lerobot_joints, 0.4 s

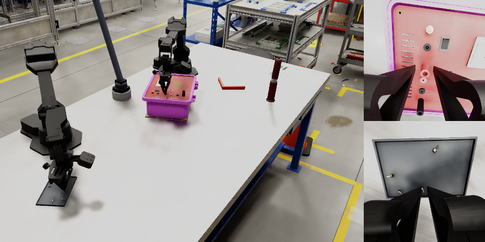R joints -34 8 120 0 52 -68, 338 -656 25, -1 1 -100, -56 83 1, 9. L joints 64 37 52 0 91 94, 290 -4 134, 0 0 -100, -49 87 0, 30. Camera 1162 -1195 852, -47 72 -52, 83 56 3
{"right_j1.pos": -33.8, "right_j2.pos": 8.3, "right_j3.pos": 120.3, "right_j4.pos": 0.0, "right_j5.pos": 51.8, "right_j6.pos": -68.0, "right_grip.pos": 14, "left_j1.pos": 64.2, "left_j2.pos": 36.7, "left_j3.pos": 52.4, "left_j4.pos": -0.1, "left_j5.pos": 91.0, "left_j6.pos": 93.7, "left_grip.pos": 45}

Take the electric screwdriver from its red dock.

{"right_j1.pos": -33.8, "right_j2.pos": 8.3, "right_j3.pos": 120.3, "right_j4.pos": 0.0, "right_j5.pos": 51.8, "right_j6.pos": -68.0, "right_grip.pos": 15, "left_j1.pos": 63.1, "left_j2.pos": 35.2, "left_j3.pos": 45.7, "left_j4.pos": 1.0, "left_j5.pos": 98.9, "left_j6.pos": 93.0, "left_grip.pos": 79}
